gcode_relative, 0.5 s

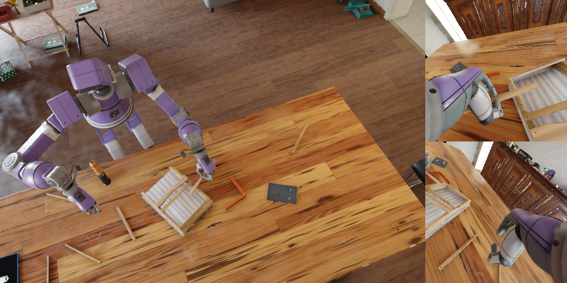R 483 -299 1024, 0 0 -100, 97 26 0, 14, tips 18 27 107, 17 67 108, 6 44 74, -10 40 66. L 575 198 874, -5 -27 -96, -94 -31 13, 3, tips 18 -33 107, 18 -58 108, 7 -45 63, -10 -43 56. Base. Camera 1285 -105 2397, -47 25 -84, 57 82 -7

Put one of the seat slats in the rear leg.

T1 G91 G1 X0.0 Y0.0 Z0.0 A0.0 B0.0 C0.0 S13.1
T2 G91 G1 X15.5 Y-109.9 Z-5.4 A-13.3 B13.8 C-3.4 S0.0
